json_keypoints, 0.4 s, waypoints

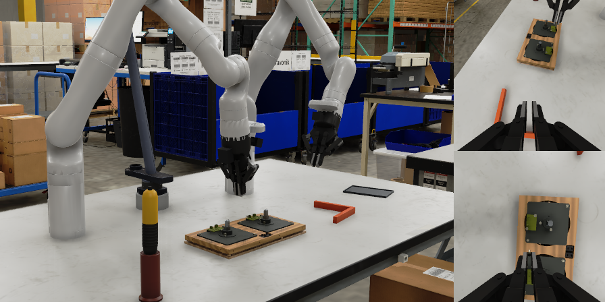R 370 -1 891, -5 17 -98, 100 5 -4, 5. L 386 313 925, 15 -57 -81, -97 -26 0, 8. Camera 1469 -1156 1275, -69 70 -18, 71 71 1
{"right": {"points": [375.7, -21.8, 1009.0, 357.2, -2.1, 891.4, 382.4, -0.7, 890.4]}, "left": {"points": [367.8, 381.2, 1022.2, 372.7, 309.3, 925.3, 399.7, 316.5, 925.4]}}

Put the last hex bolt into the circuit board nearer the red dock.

{"right": {"points": [359.6, -63.0, 988.9, 348.8, -62.1, 869.0, 368.8, -62.3, 868.8]}, "left": {"points": [367.7, 381.0, 1022.4, 372.1, 309.0, 925.4, 400.1, 316.5, 925.5]}}
